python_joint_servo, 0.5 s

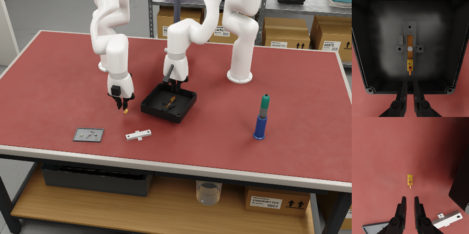R joints 33 6 -10 139 2 35 -152, 443 -166 830, -1 0 -100, 11 99 0, 15. L joints 39 -5 9 146 1 37 30, 318 48 859, 2 -1 -100, -30 -95 0, 12. Camera 1718 254 1869, -76 -11 -64, -15 99 0
right.servo_j([0.576, 0.107, -0.173, 2.428, 0.040, 0.613, -2.655])
right.gripper.move(0.015)
left.servo_j([0.674, -0.084, 0.160, 2.554, 0.012, 0.653, 0.518])
left.gripper.move(0.012)

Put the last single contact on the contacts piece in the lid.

left.servo_j([0.674, -0.128, 0.159, 2.533, 0.022, 0.722, 0.510])
